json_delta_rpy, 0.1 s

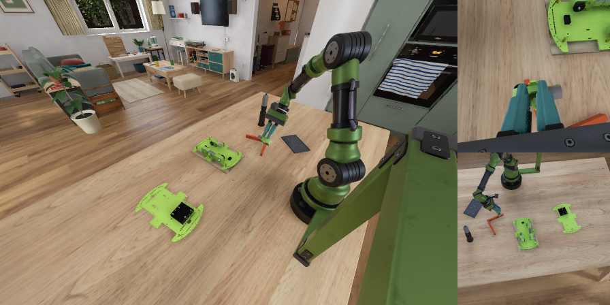R 315 -136 110, 6 55 -83, 98 13 16, 13. Camera 37 439 553, 50 -54 -67, -73 -68 0

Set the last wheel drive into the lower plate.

{"arm": {"position": {"x": 18.9, "y": 12.1, "z": 1.9}, "rotation": {"roll": 3.8, "pitch": -0.1, "yaw": -0.1}, "grip": 0.00}}
